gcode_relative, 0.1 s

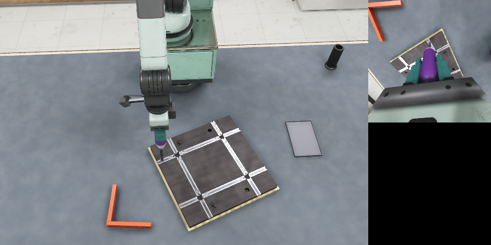R 400 -69 194, 0 0 -100, -100 -4 0, 34. Camera 1001 -31 1071, -58 3 -81, 5 100 0

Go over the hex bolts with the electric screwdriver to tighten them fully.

G91 G1 X-0.6 Y-0.3 Z-2.4 A0.0 B0.0 C0.0 S24.5
